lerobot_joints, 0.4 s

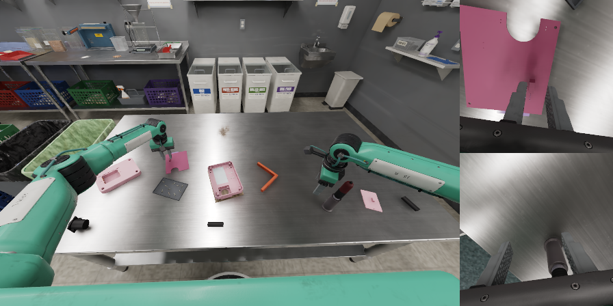R joints 65 71 -78 118 -102 84 -13, 476 -371 155, 0 0 -100, 87 -50 0, 66. L joints 70 30 -82 51 76 -78 35, 751 331 50, 0 3 -100, -23 97 3, 25. Torso joints 667. Base. Camera 137 -4 699, 70 -2 -72, -3 -100 0
{"right_j1.pos": 65.2, "right_j2.pos": 71.5, "right_j3.pos": -77.5, "right_j4.pos": 118.1, "right_j5.pos": -102.2, "right_j6.pos": 83.8, "right_j7.pos": -13.5, "right_grip.pos": 60, "left_j1.pos": 69.8, "left_j2.pos": 30.5, "left_j3.pos": -82.0, "left_j4.pos": 51.2, "left_j5.pos": 76.4, "left_j6.pos": -77.5, "left_j7.pos": 34.5, "left_grip.pos": 23, "t1.pos": 666.8, "forward.pos": 0.0, "left.pos": 0.0, "turn_left.pos": 0.0}

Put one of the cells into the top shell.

{"right_j1.pos": 65.1, "right_j2.pos": 71.4, "right_j3.pos": -77.6, "right_j4.pos": 118.0, "right_j5.pos": -102.3, "right_j6.pos": 83.7, "right_j7.pos": -13.5, "right_grip.pos": 60, "left_j1.pos": 70.1, "left_j2.pos": 40.0, "left_j3.pos": -85.9, "left_j4.pos": 68.0, "left_j5.pos": 71.5, "left_j6.pos": -80.6, "left_j7.pos": 27.1, "left_grip.pos": 30, "t1.pos": 668.1, "forward.pos": 0.0, "left.pos": 0.0, "turn_left.pos": 0.0}
